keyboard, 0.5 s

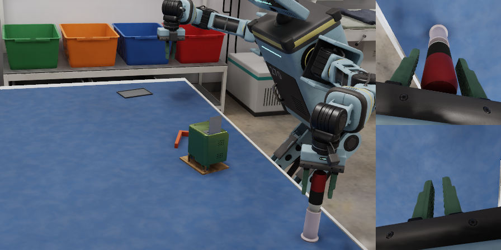R -48 566 2206, -1 100 1, 96 0 30, 14. L 378 661 1222, 0 100 0, -97 0 22, 56. Base. Camera 807, 2 37 93, 100 -5 0

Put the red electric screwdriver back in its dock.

L> r14 x1
